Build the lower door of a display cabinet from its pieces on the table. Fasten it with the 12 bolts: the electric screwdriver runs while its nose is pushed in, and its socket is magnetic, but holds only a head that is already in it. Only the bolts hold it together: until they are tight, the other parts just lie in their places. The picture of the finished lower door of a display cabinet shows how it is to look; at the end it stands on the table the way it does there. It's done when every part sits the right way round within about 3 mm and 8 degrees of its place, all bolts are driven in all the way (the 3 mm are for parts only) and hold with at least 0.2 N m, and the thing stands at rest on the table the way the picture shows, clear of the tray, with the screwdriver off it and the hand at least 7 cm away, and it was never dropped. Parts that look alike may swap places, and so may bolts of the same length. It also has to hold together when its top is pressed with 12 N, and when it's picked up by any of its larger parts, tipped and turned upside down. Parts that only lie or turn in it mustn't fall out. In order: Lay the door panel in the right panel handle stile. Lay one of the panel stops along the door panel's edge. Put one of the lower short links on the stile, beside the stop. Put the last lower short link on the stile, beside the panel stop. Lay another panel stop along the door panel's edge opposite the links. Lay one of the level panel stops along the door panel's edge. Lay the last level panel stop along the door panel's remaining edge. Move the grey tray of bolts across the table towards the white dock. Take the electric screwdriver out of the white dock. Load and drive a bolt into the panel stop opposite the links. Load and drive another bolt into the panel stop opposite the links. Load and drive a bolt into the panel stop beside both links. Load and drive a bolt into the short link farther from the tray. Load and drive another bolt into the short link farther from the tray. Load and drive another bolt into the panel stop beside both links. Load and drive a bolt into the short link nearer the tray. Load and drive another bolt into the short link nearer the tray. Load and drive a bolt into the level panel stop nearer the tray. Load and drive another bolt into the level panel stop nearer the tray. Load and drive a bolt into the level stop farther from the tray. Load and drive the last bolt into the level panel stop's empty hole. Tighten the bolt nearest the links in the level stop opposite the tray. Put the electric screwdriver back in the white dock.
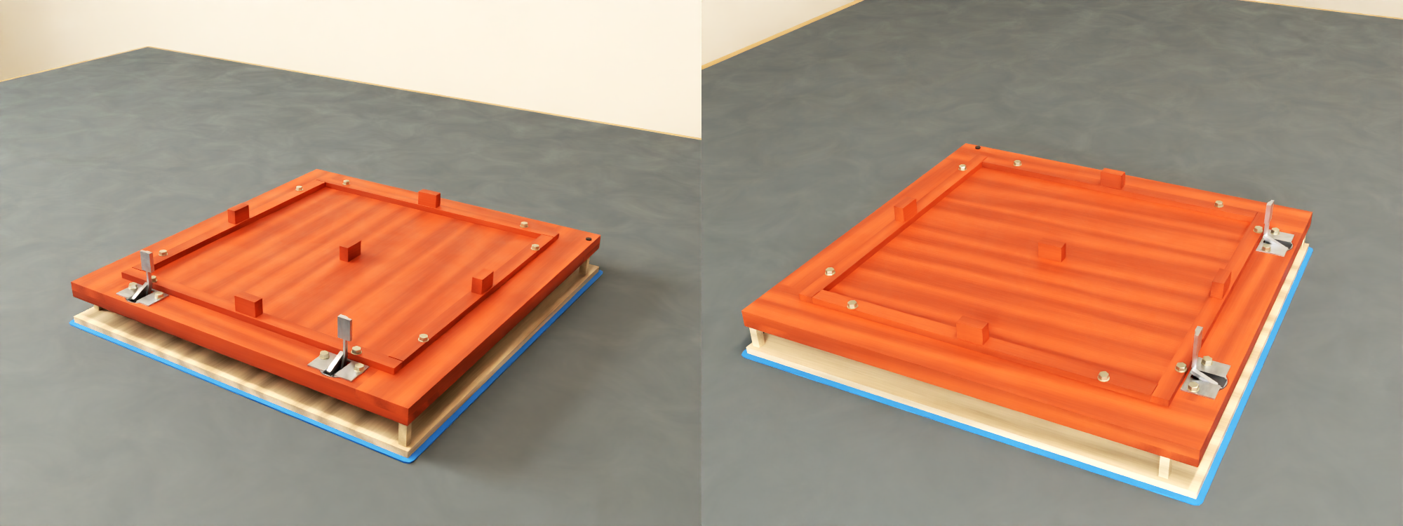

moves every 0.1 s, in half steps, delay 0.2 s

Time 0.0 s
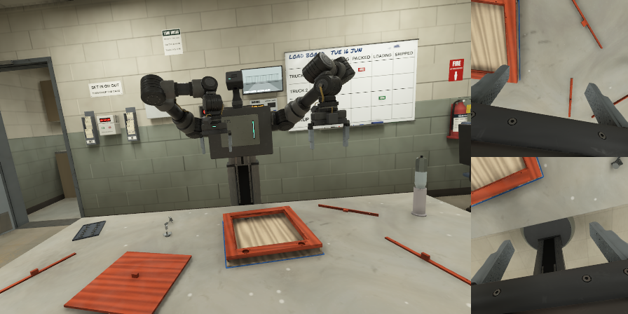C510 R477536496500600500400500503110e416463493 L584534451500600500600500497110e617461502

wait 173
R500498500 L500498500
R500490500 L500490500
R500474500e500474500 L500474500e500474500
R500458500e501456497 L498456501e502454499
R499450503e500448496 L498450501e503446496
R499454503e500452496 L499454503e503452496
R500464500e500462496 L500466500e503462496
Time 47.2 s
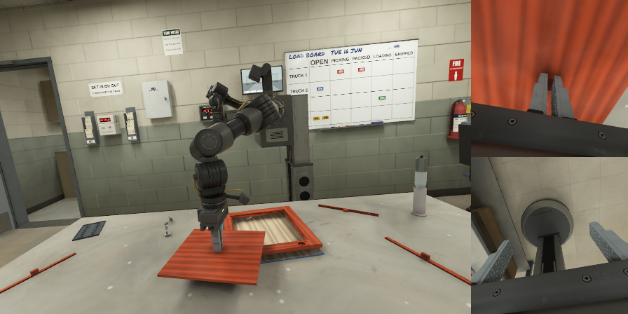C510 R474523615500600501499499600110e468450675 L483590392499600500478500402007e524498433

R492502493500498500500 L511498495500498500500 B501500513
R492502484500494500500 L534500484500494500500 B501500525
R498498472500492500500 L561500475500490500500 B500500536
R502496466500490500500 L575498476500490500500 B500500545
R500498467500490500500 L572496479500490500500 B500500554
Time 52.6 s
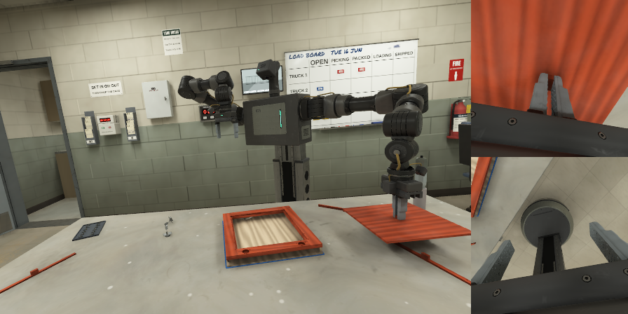C510 R488523536499600500423499564110e439451570 L621590416500600500499500400007e661498456

L397494549503544501500e443494469
Re502502504 L397494549501544502500
L399496548500544500500e430494469
Re503504505 L399498548500546500500
L397494544500546500500e413488470
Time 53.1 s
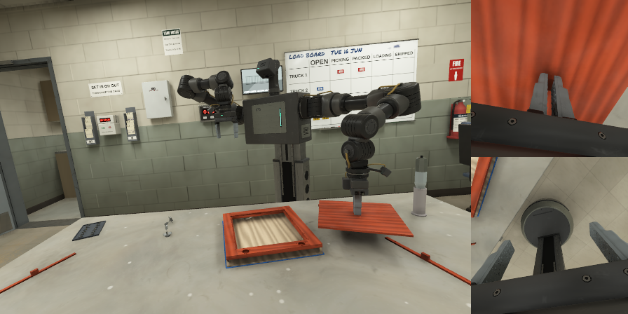C510 R488524536499600500423499564110e438450570 L591590429500600500455500410007e644497447

Re502508504 L401498547500546500500
L400492545501544502500e407488477
Re502506504 L404498550502544499500
L397492549501546502500e394488486
Re503506505 L401496549500546500500
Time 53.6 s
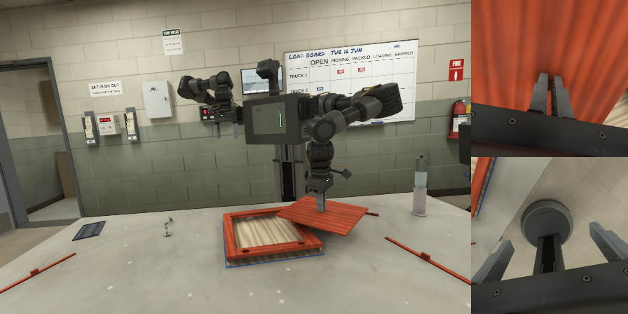C510 R488523535499600500423499564110e438450570 L565589441500600500423500436007e620496441

L398488546499546503500e395488499
Re502506504 L401496549500544500500
L401494543500542500500e394492510
L415506540500538500500
L430506531499530503500
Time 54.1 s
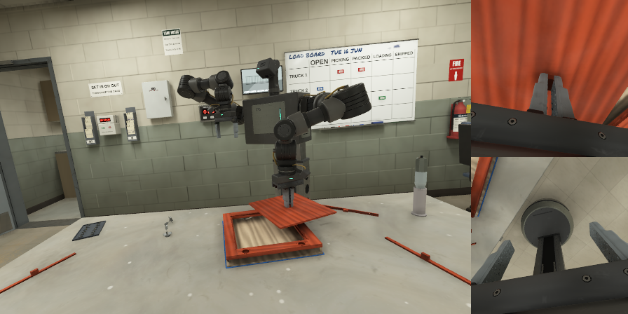C510 R488524536499600500423499564110e438450570 L542588452500600500405500468007e599495440

L454518524501522502500
L474520515500514500500
L487518506
L495514503
L500506500
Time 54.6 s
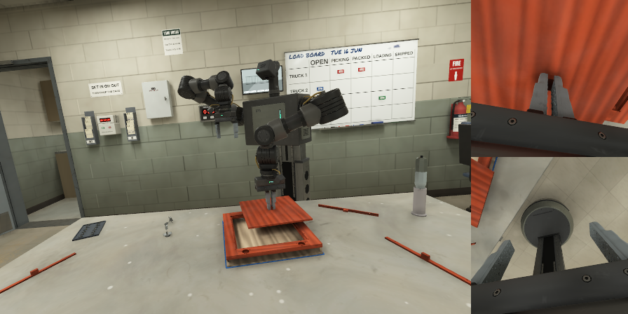C510 R488523536499600500423499564110e439451571 L528592459500600500401500490007e581497443

hold
hold
hold
hold
hold
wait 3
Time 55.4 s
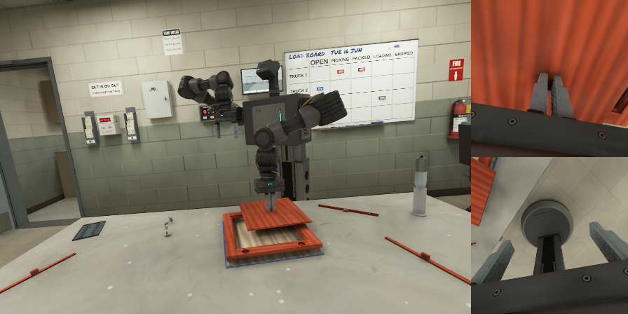C510 R488523536499600500423499564110e439451571 L527594458500600500401500489007e580499444

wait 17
L499498498
L497500493
L492500484500502500500
L485500474
L478500464
L474502455
L472502451498502501500
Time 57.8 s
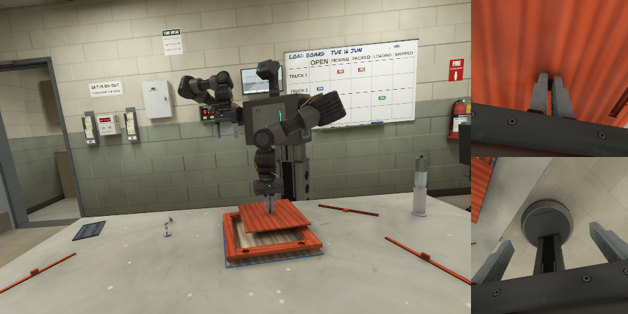C510 R488523536499600500423499564110e439451571 L525594454500600501400500490007e579499444

L474502450
L477502456
L480504463
L487504473497502499500
L493504486e485496505
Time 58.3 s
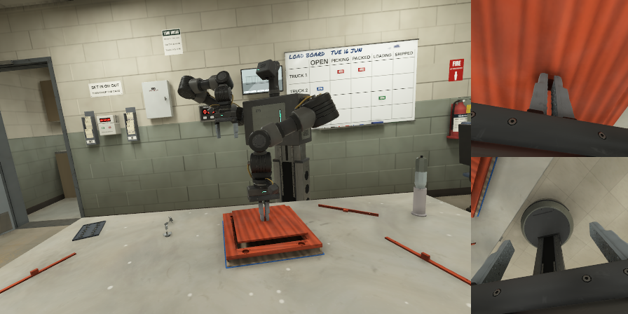C510 R488523535499600500423499564110e439451571 L519596442500600500400500491007e574500446

L497502495
hold
L498496501
hold
hold
hold
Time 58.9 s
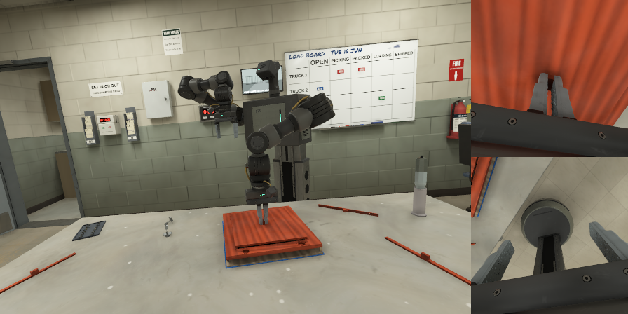C510 R488523535499600500423499564110e439451571 L517597439500600499400500492007e571500447

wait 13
L501498502
L503502501502498499500
L503504501
L502504499
L500504500
L500506500
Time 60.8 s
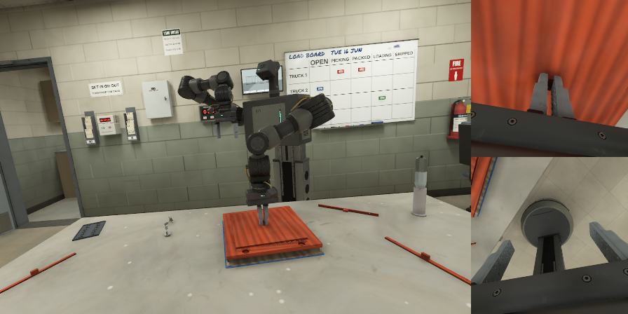C510 R488523535499600500423499564110e439451571 L518598439500600500400500491007e571501447

L499508503
L501508502
L500498500500500500500
hold
hold
